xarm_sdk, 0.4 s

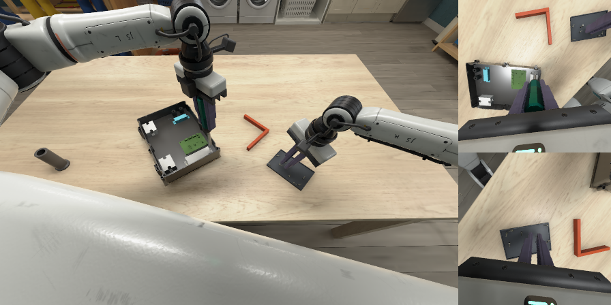R 470 -105 48, 3 18 -98, 70 69 15, 11. L 468 168 184, 0 -1 -100, -50 -87 1, 29. Base. Camera 138 17 570, 53 13 -84, 24 -97 0
right.set_servo_cartesian([470.4, -105.4, 48.1, 171.2, -6.0, 135.5])
right.set_gripper_position(74)
left.set_servo_cartesian([468.0, 168.3, 184.4, 179.6, -0.3, -29.9])
left.set_gripper_position(193)
base.move(0.0, 0.0, 0.0)

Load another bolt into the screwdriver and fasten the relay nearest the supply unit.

right.set_servo_cartesian([457.4, -132.5, 42.0, 179.3, -0.8, 143.4])
left.set_servo_cartesian([467.7, 168.0, 185.7, 179.7, -0.3, -29.9])
left.set_gripper_position(1)
